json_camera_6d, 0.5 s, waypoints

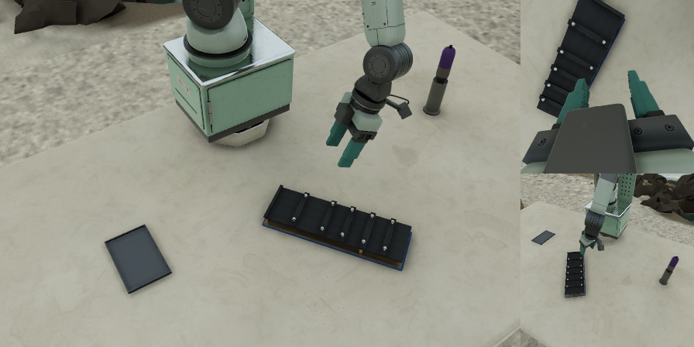R 171 -48 1077, -31 72 62, -27 -69 67, 58. Camera 898, -1 -69 -72
{"arm": {"position": [0.171, -0.048, 1.077], "rotation": [-0.912, -0.036, -0.409, -0.272, -0.693, 0.668], "gripper": 0.058}}

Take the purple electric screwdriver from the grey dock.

{"arm": {"position": [0.305, -0.194, 1.130], "rotation": [-0.673, 0.386, -0.631, -0.729, -0.493, 0.475], "gripper": 0.058}}
